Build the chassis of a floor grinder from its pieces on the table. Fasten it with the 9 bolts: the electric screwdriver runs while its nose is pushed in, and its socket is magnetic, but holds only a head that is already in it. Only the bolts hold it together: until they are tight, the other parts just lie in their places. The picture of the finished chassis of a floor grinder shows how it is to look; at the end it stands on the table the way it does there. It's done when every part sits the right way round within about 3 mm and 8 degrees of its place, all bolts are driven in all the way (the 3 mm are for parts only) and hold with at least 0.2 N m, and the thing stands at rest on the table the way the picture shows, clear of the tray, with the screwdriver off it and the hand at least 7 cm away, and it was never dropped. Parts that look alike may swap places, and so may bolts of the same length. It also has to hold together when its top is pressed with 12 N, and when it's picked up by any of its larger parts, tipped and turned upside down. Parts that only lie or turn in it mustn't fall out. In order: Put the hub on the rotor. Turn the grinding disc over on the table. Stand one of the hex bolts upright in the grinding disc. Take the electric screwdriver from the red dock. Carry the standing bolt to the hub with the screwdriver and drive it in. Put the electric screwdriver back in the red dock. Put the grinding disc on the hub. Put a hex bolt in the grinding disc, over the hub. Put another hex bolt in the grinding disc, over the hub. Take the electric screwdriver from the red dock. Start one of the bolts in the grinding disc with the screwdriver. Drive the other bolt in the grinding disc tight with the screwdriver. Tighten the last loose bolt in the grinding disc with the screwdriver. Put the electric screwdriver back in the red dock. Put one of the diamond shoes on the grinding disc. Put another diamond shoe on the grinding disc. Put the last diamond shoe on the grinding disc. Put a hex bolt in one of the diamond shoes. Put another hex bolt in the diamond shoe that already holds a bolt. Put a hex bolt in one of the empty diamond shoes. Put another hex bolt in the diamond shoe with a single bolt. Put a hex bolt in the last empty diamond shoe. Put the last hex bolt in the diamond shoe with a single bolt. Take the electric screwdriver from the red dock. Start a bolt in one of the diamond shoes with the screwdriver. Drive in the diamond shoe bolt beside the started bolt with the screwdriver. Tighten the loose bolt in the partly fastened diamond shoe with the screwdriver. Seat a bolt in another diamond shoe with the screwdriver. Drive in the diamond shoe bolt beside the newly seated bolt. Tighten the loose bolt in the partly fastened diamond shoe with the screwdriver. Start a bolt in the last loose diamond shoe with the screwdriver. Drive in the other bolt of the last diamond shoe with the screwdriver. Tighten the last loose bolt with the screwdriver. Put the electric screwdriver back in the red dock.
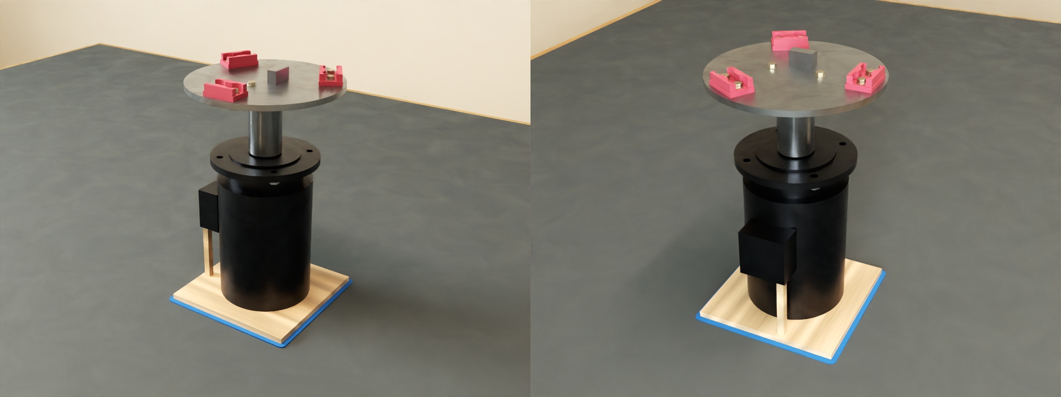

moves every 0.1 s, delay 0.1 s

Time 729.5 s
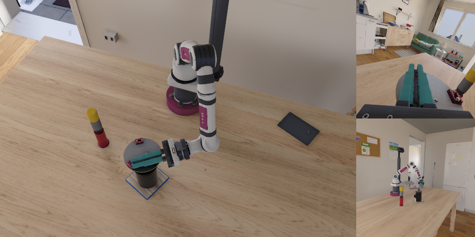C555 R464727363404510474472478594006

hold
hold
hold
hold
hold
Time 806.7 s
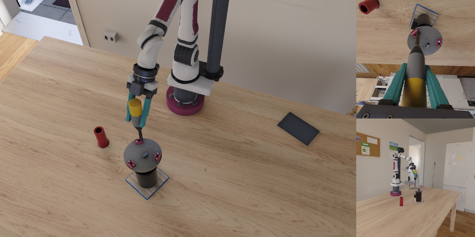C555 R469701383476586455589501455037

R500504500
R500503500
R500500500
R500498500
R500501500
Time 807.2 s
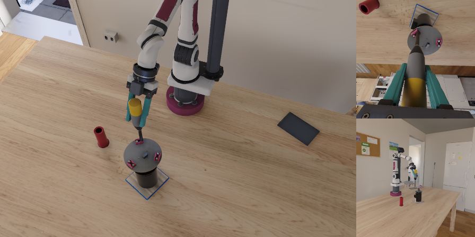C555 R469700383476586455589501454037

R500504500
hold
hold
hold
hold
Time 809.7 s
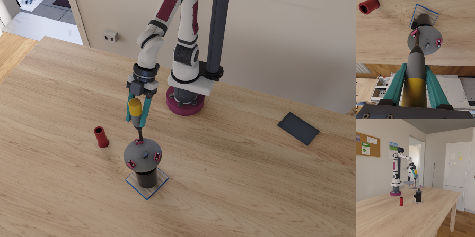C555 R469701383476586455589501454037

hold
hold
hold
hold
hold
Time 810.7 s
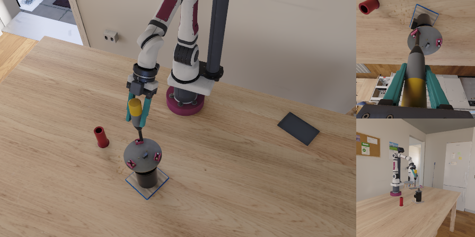C555 R469701383476586455589501454037

hold
hold
hold
R500501500
R500497500
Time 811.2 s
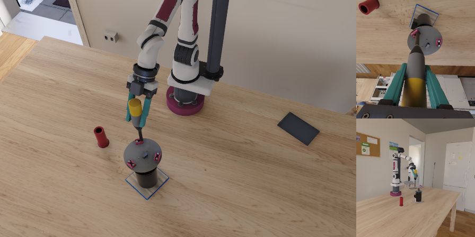C555 R469701383476586455589501454037

R500495500
R500494501
R499492500
R498492500
R495495499
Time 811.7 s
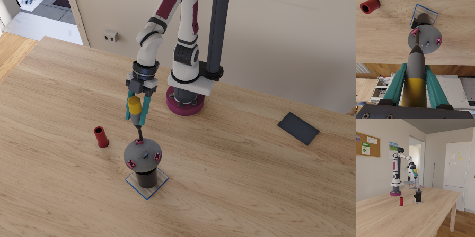C555 R469698383476586455589501454037

R492497498
R492499498
R494500498
R496501499
R498502500
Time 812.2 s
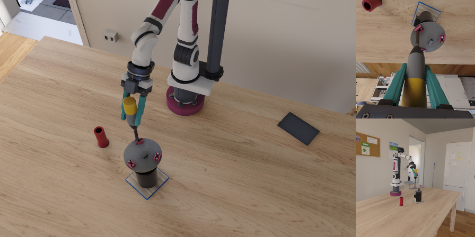C555 R465698382476586455589501454037

hold
R500501500
R500501500
R500501500
hold
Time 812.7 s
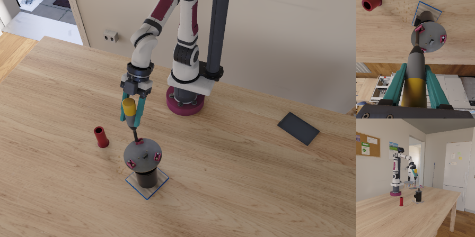C555 R465699382476586455589501454037

hold
hold
hold
hold
hold
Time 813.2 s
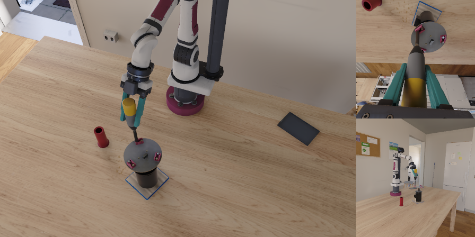C555 R465699382476586455589501454037

hold
hold
hold
hold
hold
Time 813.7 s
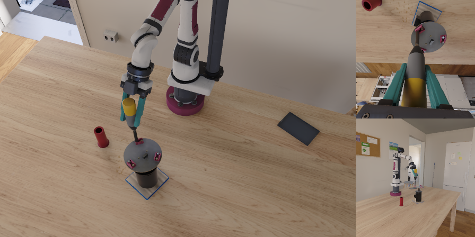C555 R465699382476586455589501454037

hold
hold
hold
hold
hold
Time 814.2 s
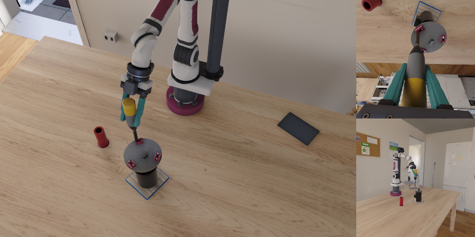C555 R465699382476586455589501454037

hold
hold
hold
hold
R500502500
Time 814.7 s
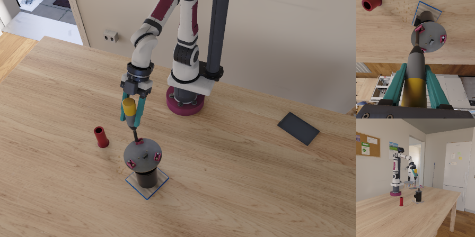C555 R465699382476586455589501454037

hold
R500502500
R500503500
hold
hold
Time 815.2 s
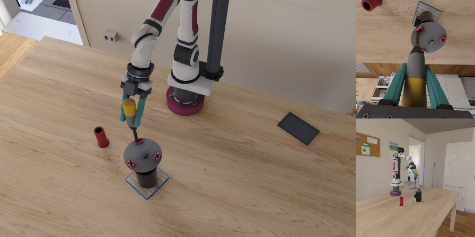C555 R465699382476586455589501454037

hold
R500503500
hold
R500502500
hold
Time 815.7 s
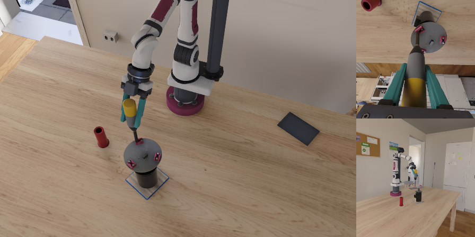C555 R465700382476586455589501454037

R500503500
hold
hold
R500503500
hold
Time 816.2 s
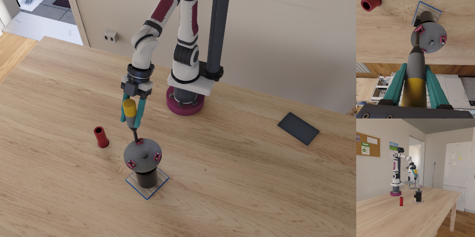C555 R465700382476586455589501454037

hold
hold
R500503500
hold
R500503500
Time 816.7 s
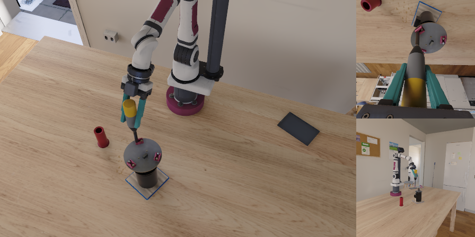C555 R465700382476586455589501454037

hold
R500503500
hold
R500503500
hold
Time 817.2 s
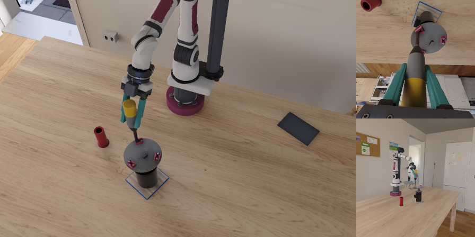C555 R465701382476586455589501454037

R500503500
hold
R500504500
hold
hold
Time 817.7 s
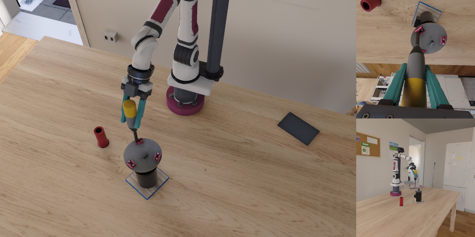C555 R465701382476586455589501454037

R500502500
hold
R500503500
hold
hold
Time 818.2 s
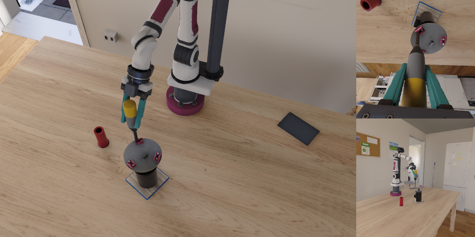C555 R465701382476586455589501455037

R500500500
R500498500
R500501500
R500504500
hold
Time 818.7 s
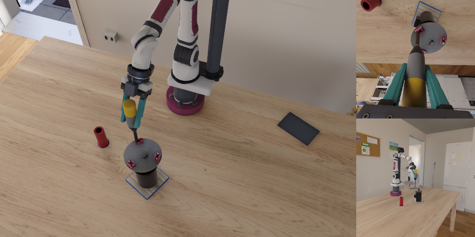C555 R465701382476586455589501454037

hold
hold
hold
hold
hold
hold
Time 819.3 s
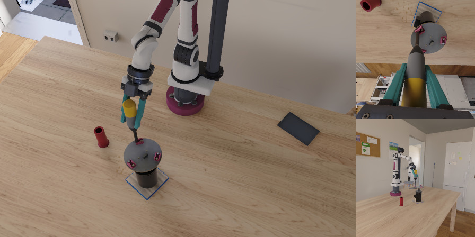C555 R465701382476586455589501454037

hold
hold
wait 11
R500503500
hold
hold
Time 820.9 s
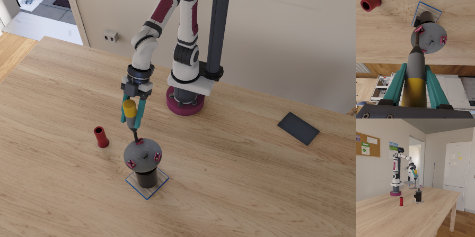C555 R465701382476586455589501454037

hold
hold
hold
hold
hold
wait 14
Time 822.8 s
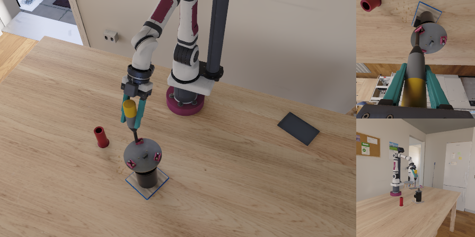C555 R465701382476586455589501454037

hold
hold
hold
hold
hold
hold
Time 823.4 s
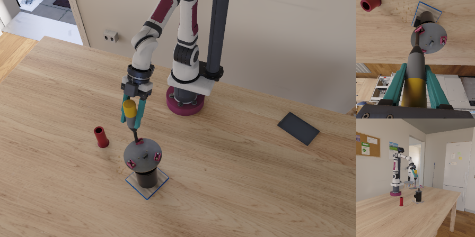C555 R465701382476586455589501454037

hold
hold
hold
hold
hold
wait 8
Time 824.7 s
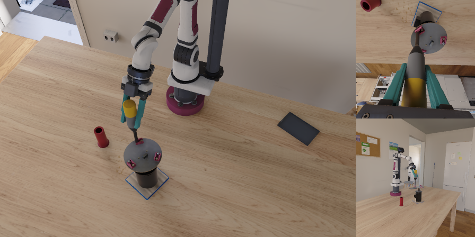C555 R465701382476586455589501454037

hold
hold
hold
hold
hold
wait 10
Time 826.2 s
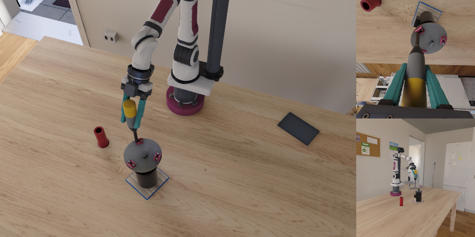C555 R465701382476586455589501454037

hold
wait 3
R500499500
R500494501
R500492501
R500489500
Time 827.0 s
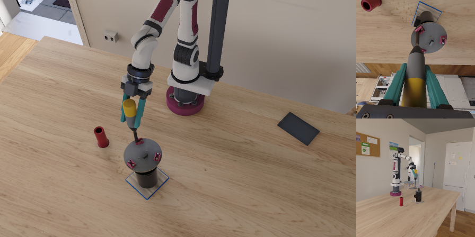C555 R465700382476586455589501454037

R499489495
R498492489
R495495480
R492497472
R491498467
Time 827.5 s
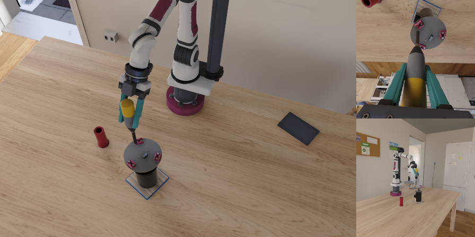C555 R464696376476587456589501454037

R492499467
R493499472
R495499480
R498499489
hold
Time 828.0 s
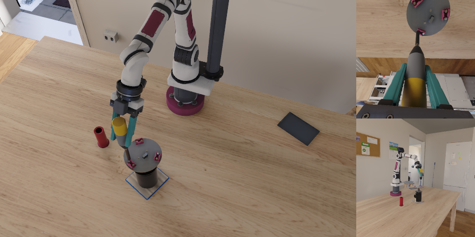C555 R460696363476587456589501454037

hold
hold
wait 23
R500501502
R500503503
R500503503
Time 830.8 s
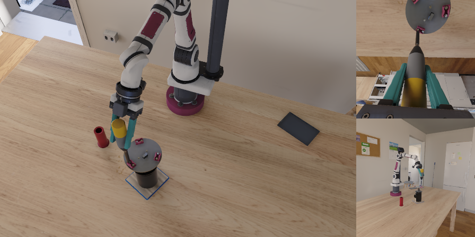C555 R460697362476586455589501454037

R501503502
R501502500
R500501500
R500501500
hold
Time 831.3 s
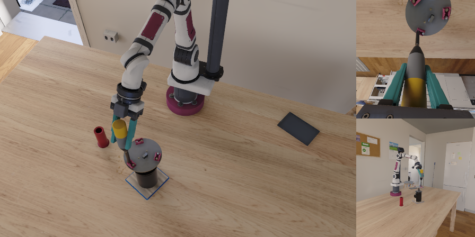C555 R460698363476586455589501454037

R501500500
hold
hold
R500500500
hold
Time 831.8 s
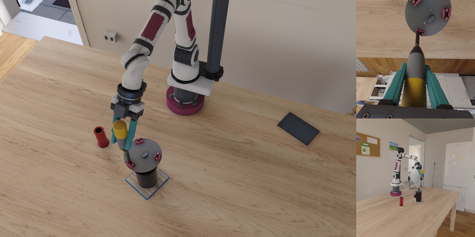C555 R461699363476586455589501454037

R500501500
R500502500
hold
R500502500
hold
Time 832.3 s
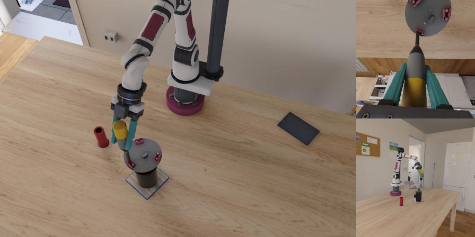C555 R461699363476586455589501454037

hold
hold
R500501500
R500500500
hold
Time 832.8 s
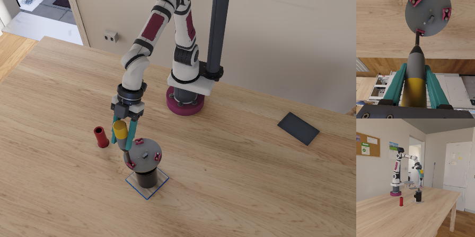C555 R461699363476586455589501454037

hold
hold
hold
hold
hold
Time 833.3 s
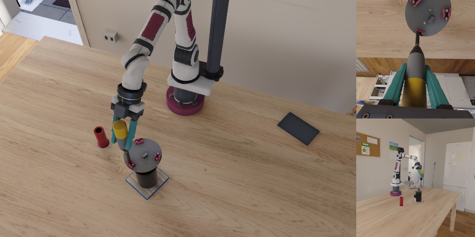C555 R461699363476586455589501454037

hold
hold
hold
hold
hold
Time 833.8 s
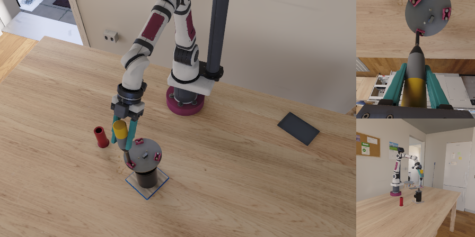C555 R461699363476586455589501454037

hold
hold
hold
hold
hold
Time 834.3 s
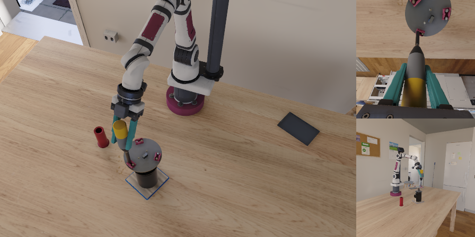C555 R461699363476586455589501454037

hold
hold
hold
hold
hold
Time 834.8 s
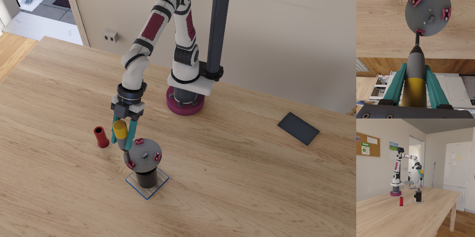C555 R461699363476586455589501454037

R500502500
R500504500
R500504500
hold
hold
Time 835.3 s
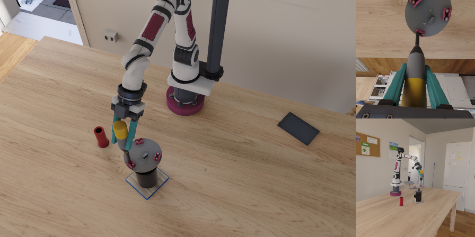C555 R461700363476586455589501454037

hold
hold
hold
hold
hold
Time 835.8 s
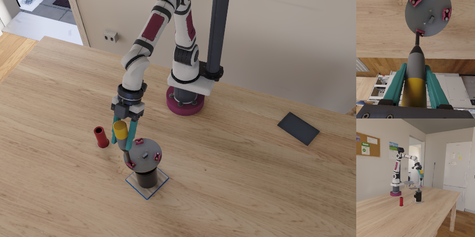C555 R461700363476586455589501454037

hold
hold
hold
hold
R500501500
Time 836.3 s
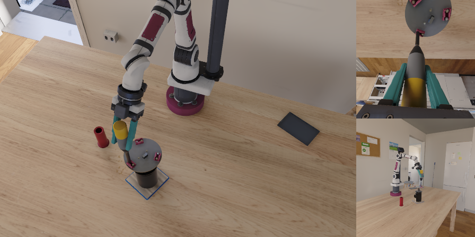C555 R461700363476586455589501454037

R500500500
R500499500
hold
hold
hold
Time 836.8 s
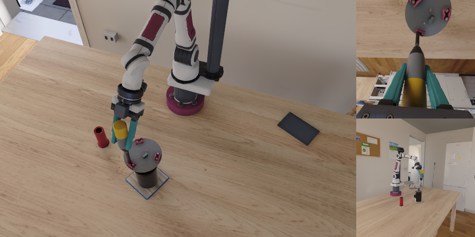C555 R461699363476586455589501454037

hold
hold
hold
hold
hold
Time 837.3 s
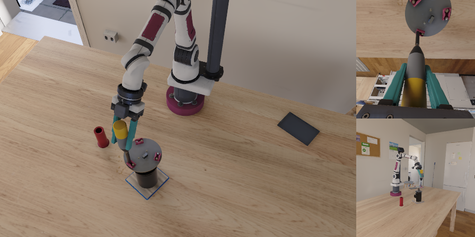C555 R461699363476586455589501454037

hold
hold
hold
hold
hold
hold
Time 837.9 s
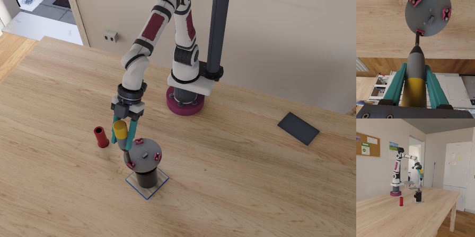C555 R461699363476586455589501454037

hold
hold
hold
hold
hold
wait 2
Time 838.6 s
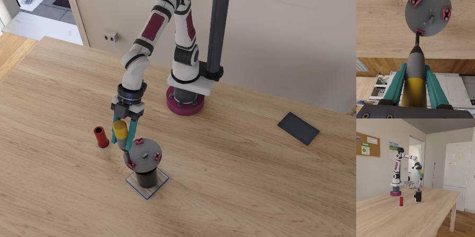C555 R461699363476586455589501454037

hold
hold
hold
hold
hold
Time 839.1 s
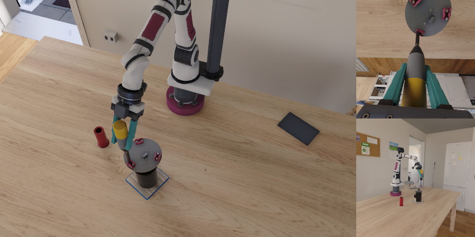C555 R461699363476586455589501454037

hold
hold
hold
hold
hold
hold
